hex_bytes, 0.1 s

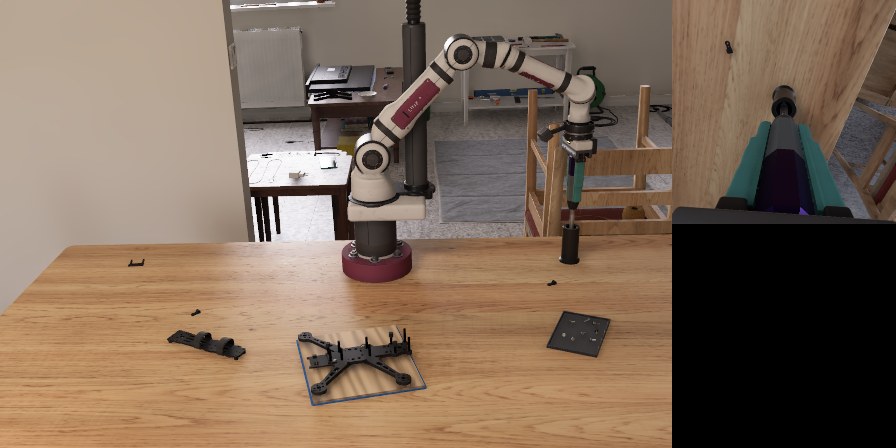R 517 658 1688, -1 100 0, -10 0 99, 28. Camera 830, -2 38 92, 100 6 0

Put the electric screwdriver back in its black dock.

80080488A800800800FFF
